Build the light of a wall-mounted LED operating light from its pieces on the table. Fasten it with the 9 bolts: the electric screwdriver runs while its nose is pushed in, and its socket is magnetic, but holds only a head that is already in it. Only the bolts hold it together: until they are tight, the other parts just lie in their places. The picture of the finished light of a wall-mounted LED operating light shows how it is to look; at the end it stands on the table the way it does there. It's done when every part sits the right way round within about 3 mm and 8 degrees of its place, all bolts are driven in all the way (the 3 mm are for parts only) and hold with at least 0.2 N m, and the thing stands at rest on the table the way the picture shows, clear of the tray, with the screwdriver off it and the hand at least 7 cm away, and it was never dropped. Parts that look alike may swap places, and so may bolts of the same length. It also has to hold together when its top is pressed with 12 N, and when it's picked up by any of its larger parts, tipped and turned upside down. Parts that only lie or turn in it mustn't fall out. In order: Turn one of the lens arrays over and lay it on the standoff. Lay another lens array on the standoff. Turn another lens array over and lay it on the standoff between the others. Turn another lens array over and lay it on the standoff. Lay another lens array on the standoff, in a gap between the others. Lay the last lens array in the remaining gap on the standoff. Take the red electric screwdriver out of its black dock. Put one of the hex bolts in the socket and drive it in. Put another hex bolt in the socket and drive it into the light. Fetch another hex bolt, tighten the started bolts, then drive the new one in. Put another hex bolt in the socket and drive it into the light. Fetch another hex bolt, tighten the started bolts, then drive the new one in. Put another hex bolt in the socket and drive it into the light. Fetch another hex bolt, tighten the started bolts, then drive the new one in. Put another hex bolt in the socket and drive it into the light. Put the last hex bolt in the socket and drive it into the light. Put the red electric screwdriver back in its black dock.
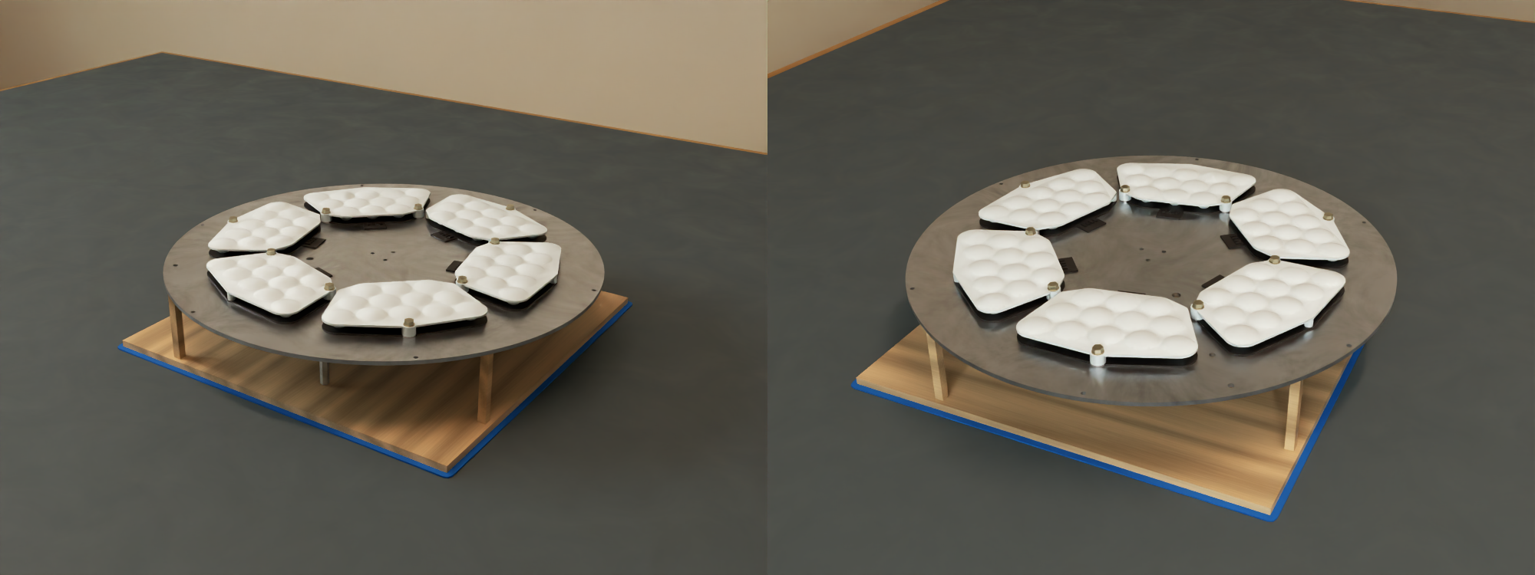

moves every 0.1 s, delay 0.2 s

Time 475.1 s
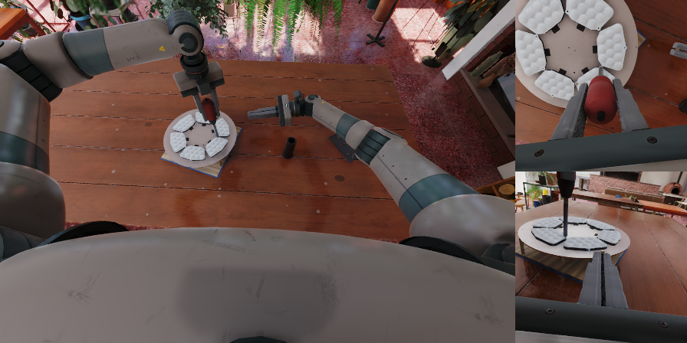C564 R489649391401516495495500600002e585606321 L458625368500600499589501545037e381557332

hold
L500503499
L500503499
hold
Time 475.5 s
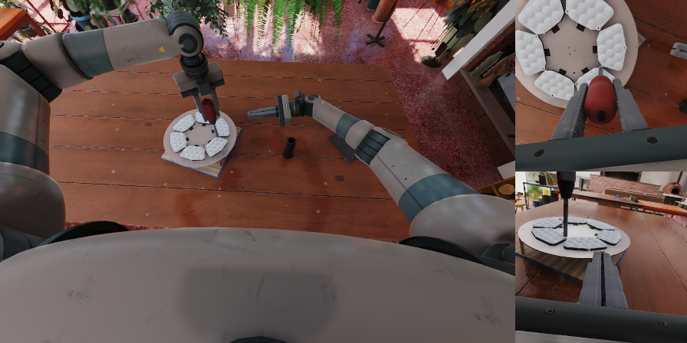C564 R489649392401516495495500600002e585606321 L458625368500600500589500545037e381557331

L500503499
hold
L500503499
L500503499
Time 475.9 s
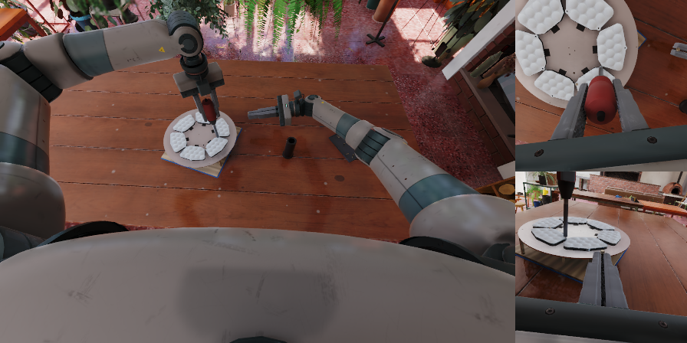C564 R489649392401516495495500600002e585606321 L458625368500600500589500545037e381557331

hold
L500504499
hold
hold
